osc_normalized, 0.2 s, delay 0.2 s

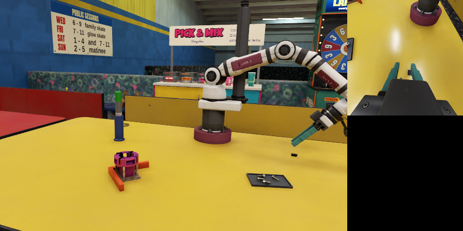R 123 332 62, -4 -68 -73, -100 9 -3, 32. Camera 1145 196 340, -93 -31 -20, -32 95 2

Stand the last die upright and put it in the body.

[-0.014, 0.004, -0.044, -0.004, 0.002, 0.010, 0.20]
